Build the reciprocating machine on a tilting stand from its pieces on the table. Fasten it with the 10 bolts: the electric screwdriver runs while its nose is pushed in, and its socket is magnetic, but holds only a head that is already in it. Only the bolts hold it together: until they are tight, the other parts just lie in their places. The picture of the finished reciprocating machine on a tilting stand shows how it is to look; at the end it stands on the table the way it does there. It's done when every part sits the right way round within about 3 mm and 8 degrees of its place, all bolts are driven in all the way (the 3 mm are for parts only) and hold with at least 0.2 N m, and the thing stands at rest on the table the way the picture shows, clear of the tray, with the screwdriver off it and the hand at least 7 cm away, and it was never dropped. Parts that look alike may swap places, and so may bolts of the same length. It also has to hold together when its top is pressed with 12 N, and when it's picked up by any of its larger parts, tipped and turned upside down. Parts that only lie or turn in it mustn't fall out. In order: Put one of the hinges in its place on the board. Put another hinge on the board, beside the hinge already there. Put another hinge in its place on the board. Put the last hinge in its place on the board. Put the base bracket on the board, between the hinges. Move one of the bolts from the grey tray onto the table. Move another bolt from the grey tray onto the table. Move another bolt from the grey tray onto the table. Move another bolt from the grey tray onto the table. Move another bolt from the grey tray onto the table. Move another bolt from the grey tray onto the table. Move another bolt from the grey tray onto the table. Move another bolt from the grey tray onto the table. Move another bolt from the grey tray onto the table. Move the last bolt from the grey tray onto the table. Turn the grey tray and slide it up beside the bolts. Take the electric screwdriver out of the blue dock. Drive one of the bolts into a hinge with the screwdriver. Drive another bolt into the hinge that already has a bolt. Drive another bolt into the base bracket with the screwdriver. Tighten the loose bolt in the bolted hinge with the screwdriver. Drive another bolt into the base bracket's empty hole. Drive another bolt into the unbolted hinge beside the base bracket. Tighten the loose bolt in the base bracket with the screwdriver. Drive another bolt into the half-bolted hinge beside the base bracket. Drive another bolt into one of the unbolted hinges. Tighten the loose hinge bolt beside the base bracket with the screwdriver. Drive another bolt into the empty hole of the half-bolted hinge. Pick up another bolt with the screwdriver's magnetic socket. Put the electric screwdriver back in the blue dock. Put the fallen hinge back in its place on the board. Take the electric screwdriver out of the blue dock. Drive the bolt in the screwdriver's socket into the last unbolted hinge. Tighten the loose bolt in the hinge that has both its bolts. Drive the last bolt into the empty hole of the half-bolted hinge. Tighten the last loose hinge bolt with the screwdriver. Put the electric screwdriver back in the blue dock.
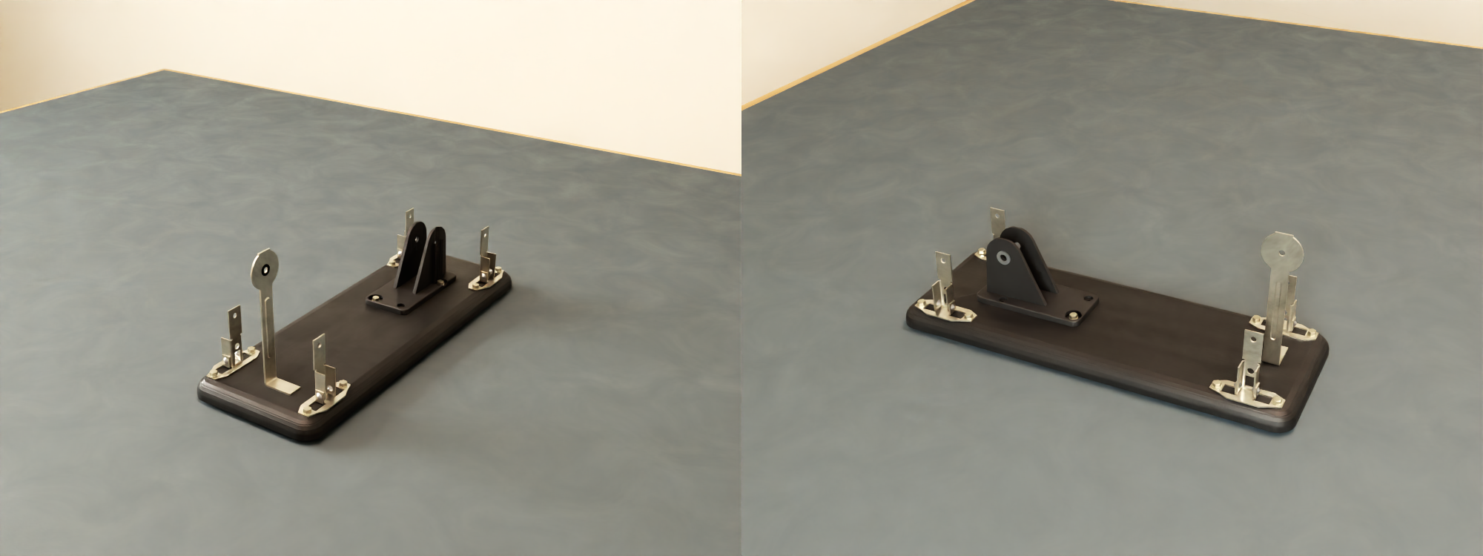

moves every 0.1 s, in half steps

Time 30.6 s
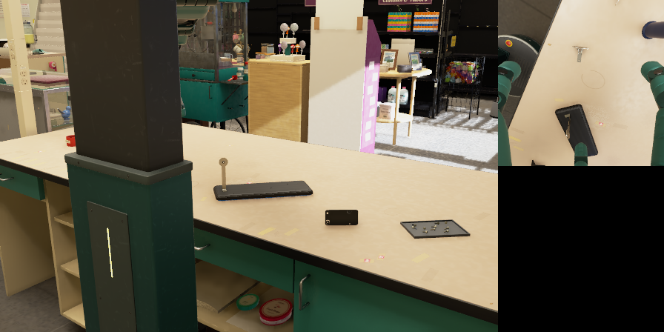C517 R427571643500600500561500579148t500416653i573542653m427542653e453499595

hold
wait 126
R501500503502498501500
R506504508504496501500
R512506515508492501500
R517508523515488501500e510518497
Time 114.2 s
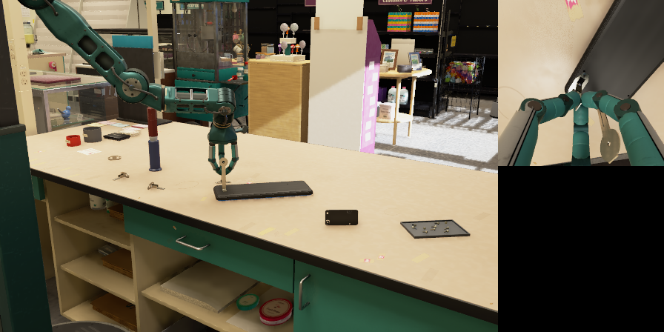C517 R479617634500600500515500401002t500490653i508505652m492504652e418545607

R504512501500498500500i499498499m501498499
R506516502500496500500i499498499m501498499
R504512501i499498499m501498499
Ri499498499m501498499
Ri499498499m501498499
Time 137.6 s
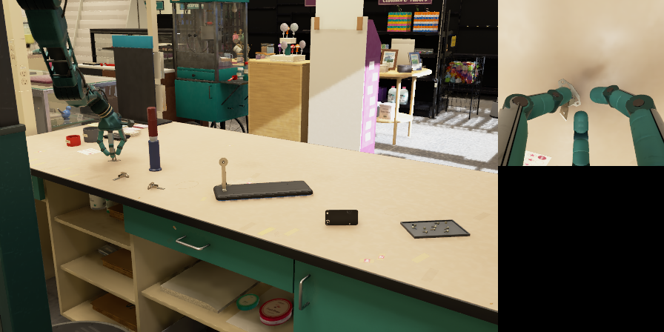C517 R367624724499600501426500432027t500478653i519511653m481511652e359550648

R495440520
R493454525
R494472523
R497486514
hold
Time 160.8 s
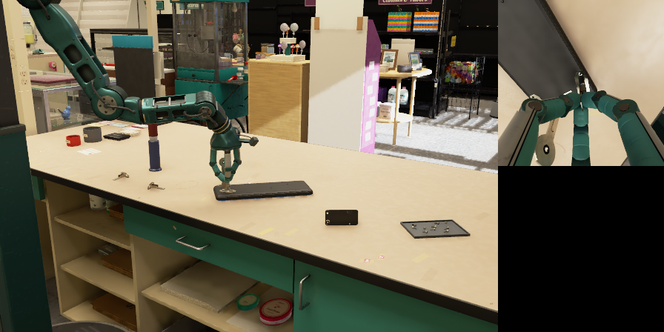C517 R483617616501600501422501437002t500491652i507504653m490505652e403556601

Ri496499498m502500499
Rm502500499
Rm502500499
Rm502500499
Rm502500499
R500500500499500502500m502500499
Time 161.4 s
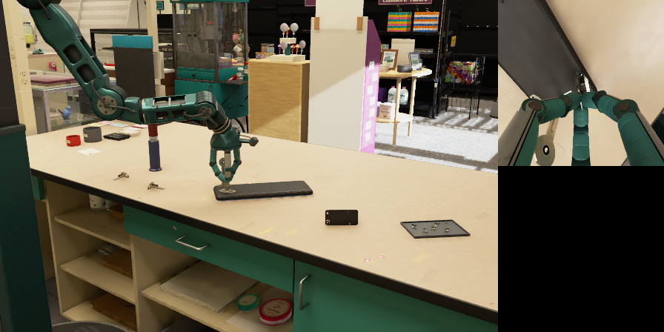C517 R483617616500600501422501437002t500491652i507504653m491505652e403556601

Rm502500499
Rm502500499
hold
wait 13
Ri496499499m502500500
Ri496499499m502500500
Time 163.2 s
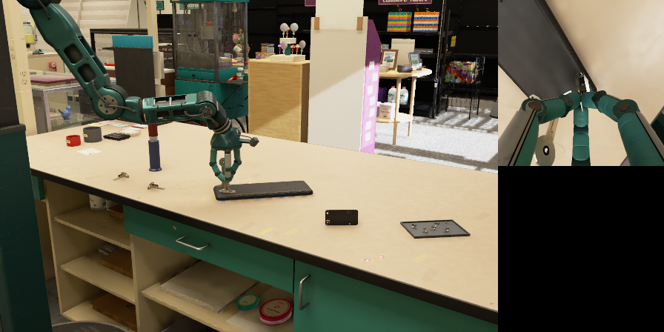C517 R483617616500600500422500437002t500491652i507504653m491505652e403556601

Ri496499498
Ri496499498m502500499
Ri496499498m502500499
Ri496499498m503500499
Ri496499498m502500499
Ri496499498m502500499
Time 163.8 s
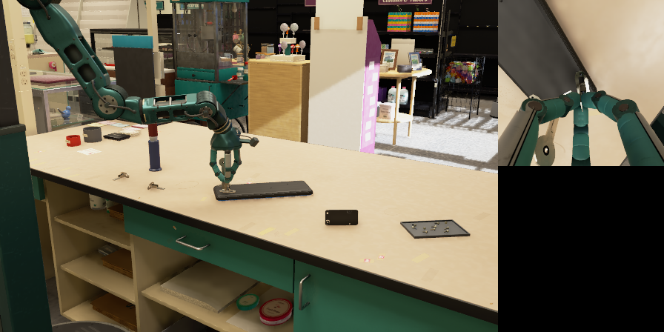C517 R483617616500600500422500437002t500491652i507504653m491505652e403556601

R500500500500496500500i497499498m502500499
R500500500500492500500i497499498m502500499
R500500500500492500500i496499498m502500499
R500500500500492500500i496499498m502500499
R498502499500490500500i496499498m502500499
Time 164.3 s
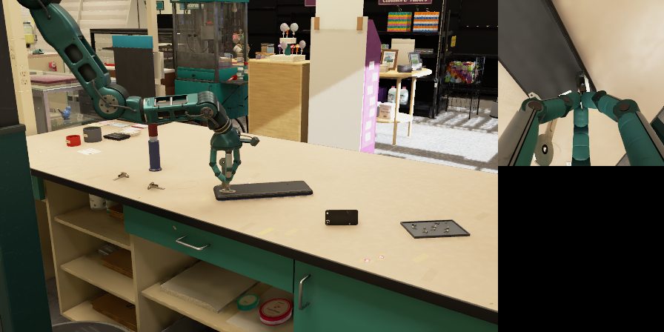C517 R483617616500600500426500432002t500491652i507504652m491505652e404556601

R498502499500490500500i496499498m502500499
R498502499500492500500i496499498m502500499
R500502500500492500500i496499499m502500500
R500502500500490500500i496499499m502500500
R501500498502490501500i496499498m502500499
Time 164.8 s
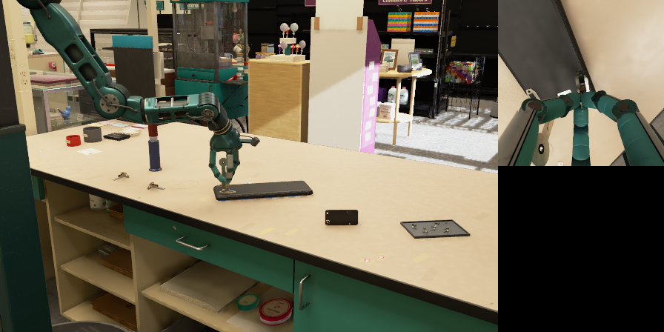C517 R483618616500600500433500426002t500491652i507504653m490506652e405555600

R499500497500490500500i496499498m503500499
R498500499501492498500i496499498m503500499
R500502500501492498500i497499498m502500499
R501502498500490500500m502500499
R500500500500490500500i497499499m502500499
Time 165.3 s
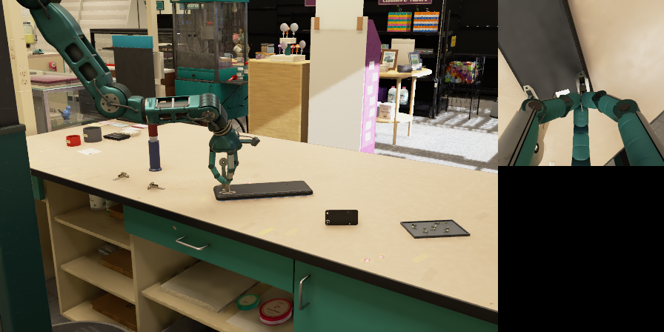C517 R483618616500600501439501420002t500491652i507504652m491505652e406555600

R498500499500492500500i496499499m502500499
R498502499500492500500i496499499m502500499
R500502500500490500500i496499498m502500499
R500504500500490500500i496499498m502500499
R498506499500492500500i496499498
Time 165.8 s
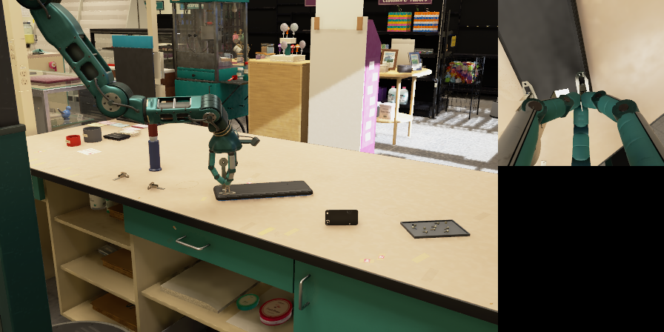C517 R482619616501600501446501416002t500491652i507504653m491505652e407554599

Ri496499498
R501502498i496499498
Ri496499498
R500500500i497499498
Ri497499498
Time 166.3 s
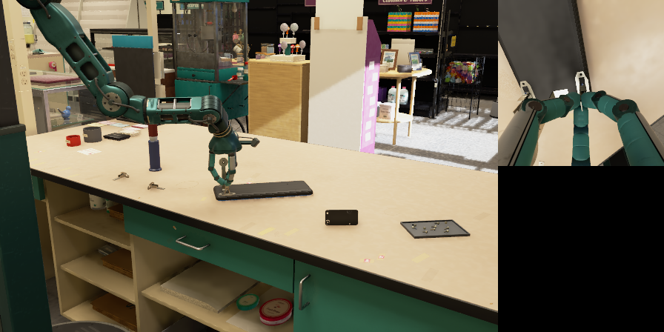C517 R482619615501600501447501415002t500491652i507504653m491505652e407554599

Ri496499498
Ri496499499m502500500
Ri497499499m502500500
Rt500501500i498500500m501500500
Rt500499500i500500499m500500499
